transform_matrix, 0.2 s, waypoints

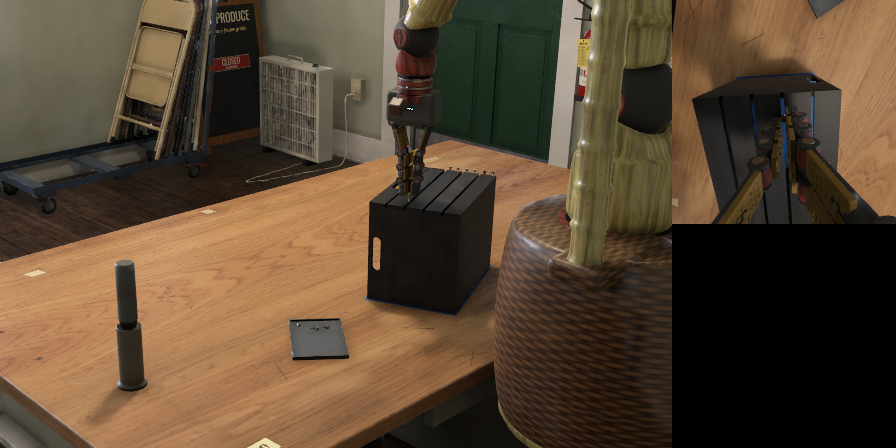R 486 -39 234, 0 0 -100, 93 37 0, 5. Base. Camera -644 1264 778, 67 -66 -34, -70 -72 1
matrix: -0.374 0.927 -0.001 0.486 0.927 0.374 -0.001 -0.039 0.000 -0.001 -1.000 0.234; gripper: 0.005
base: 0.000 0.000 0.000

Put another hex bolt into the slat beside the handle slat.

matrix: -0.398 0.917 -0.001 0.488 0.917 0.398 -0.002 -0.046 -0.001 -0.002 -1.000 0.245; gripper: 0.000
